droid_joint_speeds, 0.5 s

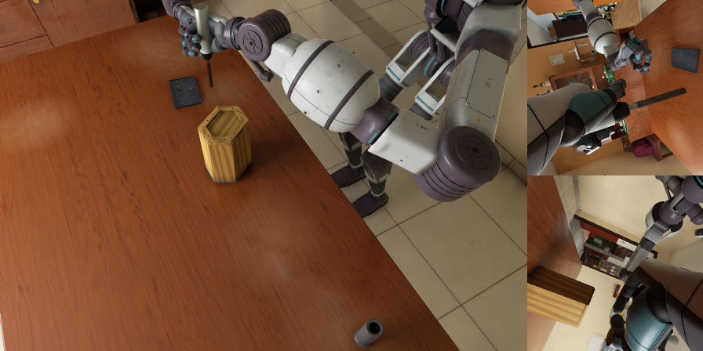R joints 91 67 -74 97 -10 63 1, 700 -209 245, 56 82 -14, -81 58 11, 0, tips 24 46 133, 27 71 136, 8 55 92. L joints 112 43 -73 110 -100 33 113, 791 -47 416, 86 -34 -39, 38 93 3, 0, tips 83 -118 97, 31 -51 97, 8 -43 82. Torso joints 416. Base. Camera 962 710 1008, -26 -49 -83, -89 46 1

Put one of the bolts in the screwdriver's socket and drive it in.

[0.01, 0.00, 0.00, 0.01, 0.00, 0.00, 0.01, 1.00, 0.000, 0.000, 0.000, 0.000, 0.000, 0.000, 0.000, 0.000, 0.000, -0.04, 0.34, 0.02, 0.12, 0.07, -0.05, -0.06, 1.00, 0.000, 0.000, 0.000, 0.000, 0.000, 0.000, 0.000, 0.000, 0.000, -0.004, 0.000, 0.000, 0.000]
